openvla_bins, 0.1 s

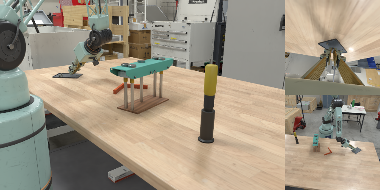R -400 -142 1575, -58 43 69, -67 22 -71, 8. Base. Camera 371, 0 -96 -30

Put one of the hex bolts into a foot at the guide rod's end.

139 121 117 122 129 120 0 128 128 128
